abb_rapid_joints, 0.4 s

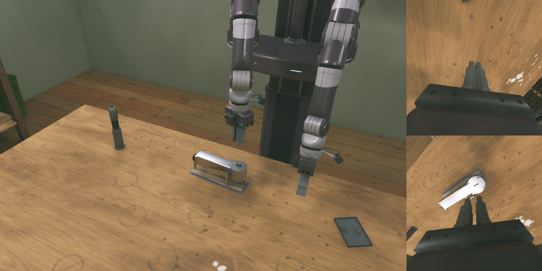R joints -22 50 12 92 0 27 46, 457 -26 206, 0 0 -100, 40 91 0, 14. L joints 4 32 85 41 -23 1 -67, 486 224 97, 36 4 -93, 93 8 36, 3. Torso joints 846. Base. Camera 1330 327 861, -72 -40 -56, -48 88 -1
T_ROB_R: MoveAbsJ [-22.4,49.5,11.9,92.2,-0.2,26.7,46.3], vmax, fine, tool0;
T_ROB_R: g_MoveTo 14.0;
T_ROB_L: MoveAbsJ [4.4,31.5,84.8,41.2,-22.9,1.3,-66.6], vmax, fine, tool0;
T_ROB_L: g_MoveTo 3.3;
Set_torso [846.2];
Set_base [0.0,0.0,0.0];

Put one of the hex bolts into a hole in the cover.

T_ROB_R: MoveAbsJ [-24.3,53.0,13.5,86.5,-0.3,26.8,49.7], vmax, fine, tool0;
T_ROB_L: MoveAbsJ [-1.0,30.2,88.1,45.3,3.2,-11.4,-76.5], vmax, fine, tool0;
T_ROB_L: g_MoveTo 4.9;
Set_torso [859.0];
Set_base [0.1,0.1,0.0];
